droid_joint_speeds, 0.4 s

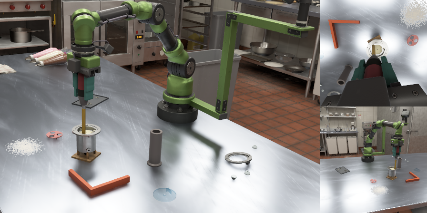R joints -16 38 1 57 -32 103 -31, 504 150 225, 0 0 -100, 27 -96 0, 35. Camera 1037 1230 657, -57 -74 -36, -81 59 6

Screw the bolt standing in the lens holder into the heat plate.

[-0.01, 0.01, 0.00, -0.01, 0.00, 0.01, 0.00, 0.73]
